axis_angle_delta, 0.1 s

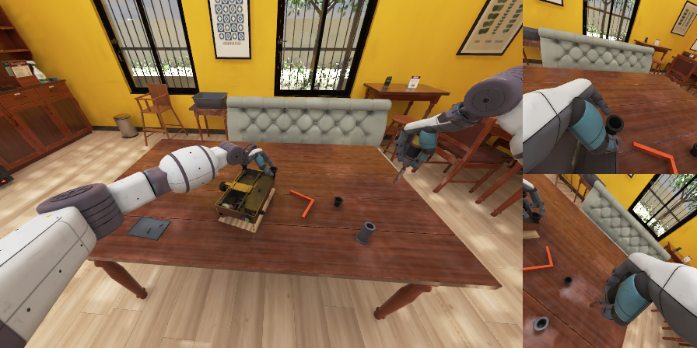R 708 -495 344, -6 -11 -99, 99 8 -7, 22, tips 21 31 152, 33 75 154, 8 73 154. L 919 -46 146, -6 -67 -74, -100 7 2, 34, tips 22 -21 153, 21 -95 155, 8 -54 93. Base. Head 0 38. Camera 216 0 663, 79 0 -62, 0 -100 0

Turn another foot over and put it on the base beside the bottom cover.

right position: 0.0 0.0 0.1; gripper: 0.7; thumb: 0.2 2.1 -0.6; index: -0.2 -1.4 -0.5; middle: 0.0 -0.6 -0.3
left position: 0.1 1.1 2.0; rotation: 0.62 0.64 -0.45 0.1; gripper: 3.4; thumb: 0.0 0.0 0.0; index: 0.0 0.0 0.0; middle: 0.0 0.0 0.0
base: 0.0 0.0 0.0
head: -0.1 0.1
